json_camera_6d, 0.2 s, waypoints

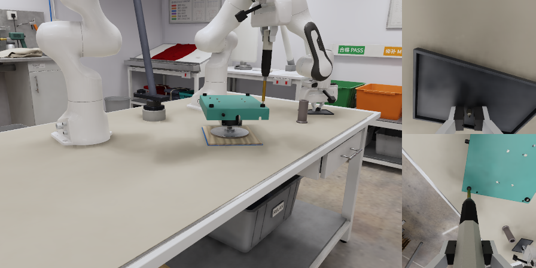R 211 -301 1041, 4 96 28, -28 -26 92, 28. L 574 -126 1646, -3 95 32, -95 8 -31, 11. Camera 345, 2 -96 -28
{"right": {"position": [0.211, -0.301, 1.041], "rotation": [-0.961, 0.111, -0.254, -0.275, -0.263, 0.925], "gripper": 0.028}, "left": {"position": [0.574, -0.126, 1.646], "rotation": [0.321, 0.313, -0.894, -0.947, 0.076, -0.313], "gripper": 0.011}}

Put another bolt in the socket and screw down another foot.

{"right": {"position": [0.211, -0.302, 1.041], "rotation": [-0.961, 0.102, -0.256, -0.275, -0.270, 0.923], "gripper": 0.000}, "left": {"position": [0.574, -0.137, 1.648], "rotation": [0.320, 0.314, -0.894, -0.947, 0.076, -0.313], "gripper": 0.008}}
